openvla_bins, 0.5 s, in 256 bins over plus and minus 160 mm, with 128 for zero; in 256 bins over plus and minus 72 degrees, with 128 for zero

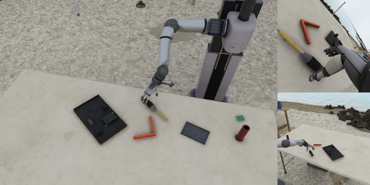R 77 42 1354, 2 65 76, -78 49 -40, 81, tips 13 -10 103, 18 90 104, 3 89 105, -11 90 102. Base. Camera 1125, -1 -65 -76

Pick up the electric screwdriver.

126 146 145 128 128 127 193 128 137 129 128 115 129 128 116 128 128 115 128 128 128 128
